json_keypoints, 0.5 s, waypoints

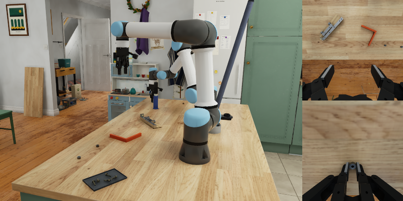R 587 -657 30, 0 0 -100, 0 100 0, 17. L 541 146 364, 0 1 -100, 0 100 1, 85. Camera -58 1540 522, 28 -94 -21, -96 -29 1
{"right": {"points": [586.9, -657.3, 150.3, 587.0, -675.6, 30.3, 587.0, -638.6, 30.3]}, "left": {"points": [540.8, 145.5, 484.2, 541.0, 199.0, 364.5, 541.0, 93.6, 363.8]}}

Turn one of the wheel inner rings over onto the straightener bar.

{"right": {"points": [586.3, -651.2, 161.2, 586.4, -661.1, 41.2, 586.4, -641.1, 41.2]}}
